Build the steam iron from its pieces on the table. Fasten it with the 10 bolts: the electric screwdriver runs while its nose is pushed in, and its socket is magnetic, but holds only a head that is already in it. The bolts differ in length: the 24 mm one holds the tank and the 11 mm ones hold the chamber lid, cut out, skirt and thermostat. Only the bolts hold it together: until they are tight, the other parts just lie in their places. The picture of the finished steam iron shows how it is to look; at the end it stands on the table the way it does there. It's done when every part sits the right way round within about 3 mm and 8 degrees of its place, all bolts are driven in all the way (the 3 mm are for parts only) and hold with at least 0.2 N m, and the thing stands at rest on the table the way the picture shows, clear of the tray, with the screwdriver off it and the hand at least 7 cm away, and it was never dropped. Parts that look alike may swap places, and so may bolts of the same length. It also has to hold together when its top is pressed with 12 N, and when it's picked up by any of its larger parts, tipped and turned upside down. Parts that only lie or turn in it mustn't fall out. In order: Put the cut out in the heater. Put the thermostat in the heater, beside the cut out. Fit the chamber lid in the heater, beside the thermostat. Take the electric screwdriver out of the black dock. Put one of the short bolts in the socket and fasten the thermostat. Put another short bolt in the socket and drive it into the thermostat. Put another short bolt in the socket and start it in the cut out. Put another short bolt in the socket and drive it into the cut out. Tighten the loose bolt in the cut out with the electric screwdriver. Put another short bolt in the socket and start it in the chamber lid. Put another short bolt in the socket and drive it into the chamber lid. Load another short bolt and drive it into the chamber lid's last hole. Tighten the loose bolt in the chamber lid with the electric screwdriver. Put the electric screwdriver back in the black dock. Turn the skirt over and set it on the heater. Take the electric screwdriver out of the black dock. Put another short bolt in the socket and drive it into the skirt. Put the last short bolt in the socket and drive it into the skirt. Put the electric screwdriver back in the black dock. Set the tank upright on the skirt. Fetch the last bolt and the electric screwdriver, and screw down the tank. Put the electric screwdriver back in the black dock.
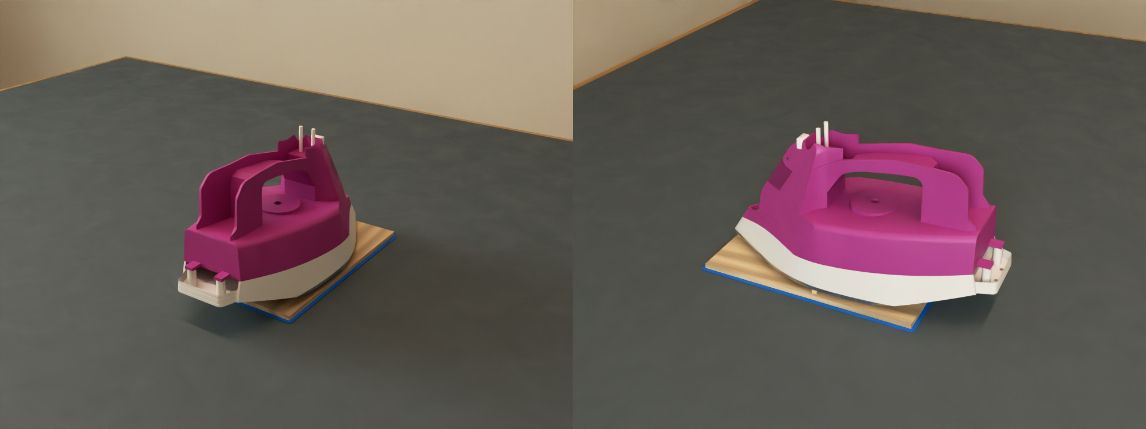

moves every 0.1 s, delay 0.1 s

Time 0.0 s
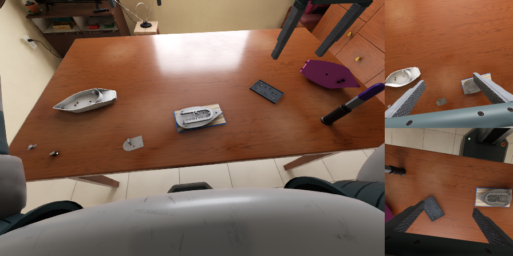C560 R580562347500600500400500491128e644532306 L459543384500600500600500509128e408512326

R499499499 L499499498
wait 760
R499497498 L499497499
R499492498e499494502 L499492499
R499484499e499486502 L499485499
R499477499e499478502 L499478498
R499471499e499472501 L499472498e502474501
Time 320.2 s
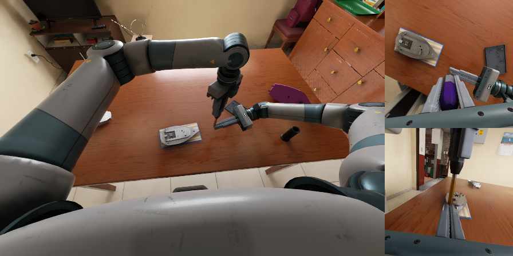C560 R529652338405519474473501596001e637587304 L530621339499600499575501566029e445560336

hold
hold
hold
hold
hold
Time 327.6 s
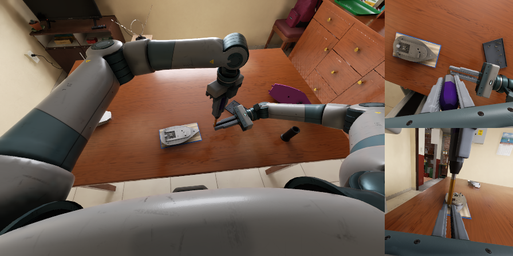C560 R530653338405519474474501597010e637587304 L530621338500600499580501560029e445560336

R534505519481507480500 L463470495500505501500
R534504525475510472500e505460514 L446478494500508501500
R530503527472514468500 L436488493500511500500
R525501526471517466500 L431498493500514500500
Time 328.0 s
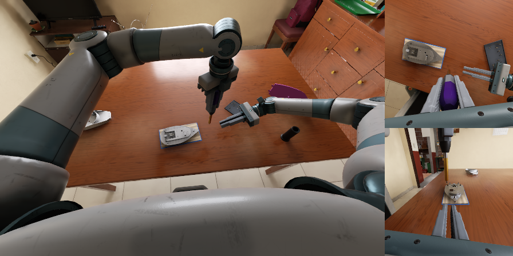C560 R540655344408532475482522596010e639580305 L520612338499600500583501556029e436555337

R523500524472520466500 L430505492499516500500
R521500522473523466500e492449521 L431510491499516501500
R520500521475525467500 L432514491499516501500
R519500520477528467500 L433519492499515501500
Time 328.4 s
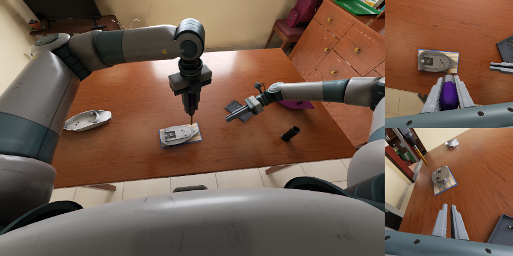C560 R549655353421557479516553583010e640563311 L498613336500600500591500541029e414556333

R518500520479530468500e474444529 L437524492499513500500
R518500520481531469500 L446529493500510500500e450520474
R518499520483532470500e468453526 L458531494500507500500
R518500520486533471500e469462522 L474529496500504501500
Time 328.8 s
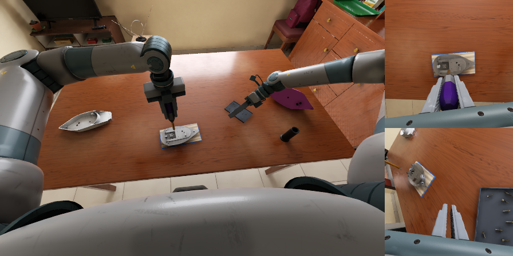C560 R555657360440578484561558554010e633547319 L477622334500600499597500526029e393562325

R518498521489533473500e472469518 L488522498
R518498521491534474500e473477517 L497515498500501501500
R519500523493535474500e474485516 L500510499
R521502526496537474500e472490517 L500504499
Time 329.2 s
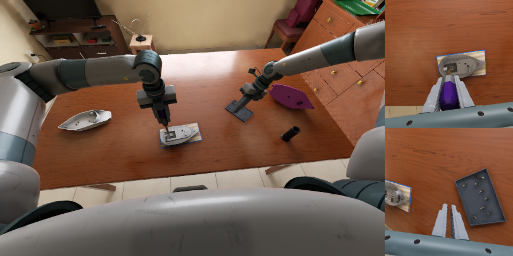C560 R562656367462592490590539518010e625533325 L471630333499600499597501522029e388566321

R523503532498538474500 L499501499
R522509532500537477500
R518515527502532481500e471511519
R513521517502523486500e480520515
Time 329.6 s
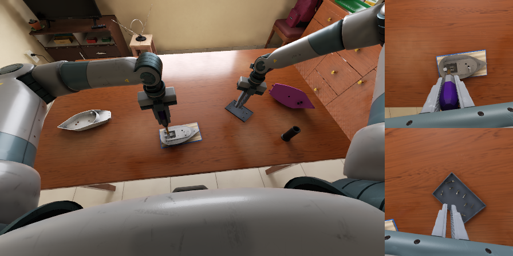C560 R569657377487599497596511476010e615529331 L471631333499600499598501522029e388567321

R507521508502513492500e490523509
R503516502
R501511499e501517501
hold
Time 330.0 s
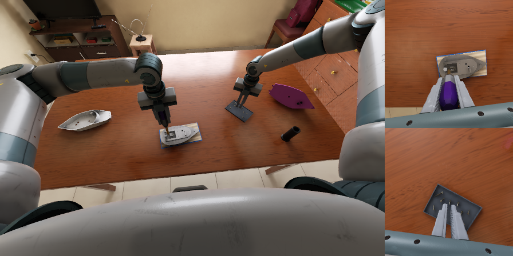C560 R573664381499600499590500456010e611535334 L471631333499600499598501522029e388567321

hold
hold
R499499499
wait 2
R500499499
